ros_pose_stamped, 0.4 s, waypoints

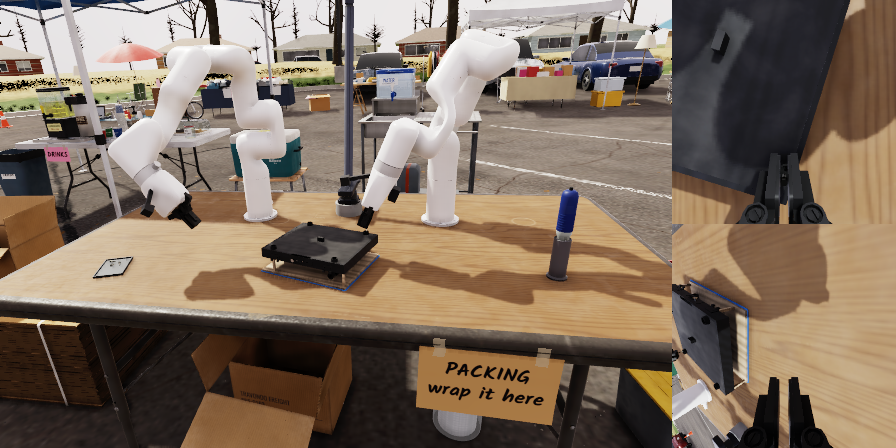R 454 -377 137, 2 64 -77, -12 -76 -64, 7. L 365 108 117, -3 -39 -92, -100 0 4, 6. Camera 1441 246 524, -91 -19 -36, -19 98 -5
right_pose: {position: {x: 0.4540, y: -0.3765, z: 0.1372}, orientation: {x: -0.938, y: 0.058, z: 0.012, w: 0.342}}
right_gripper: {position: 0.0068}
left_pose: {position: {x: 0.3646, y: 0.1085, z: 0.1167}, orientation: {x: 0.695, y: -0.690, z: 0.129, w: 0.154}}
left_gripper: {position: 0.0056}

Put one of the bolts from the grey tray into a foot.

right_pose: {position: {x: 0.4653, y: -0.4225, z: 0.1296}, orientation: {x: -0.912, y: 0.309, z: 0.077, w: 0.258}}
right_gripper: {position: 0.0080}
left_pose: {position: {x: 0.3646, y: 0.1082, z: 0.1169}, orientation: {x: 0.696, y: -0.690, z: 0.129, w: 0.153}}
left_gripper: {position: 0.0004}
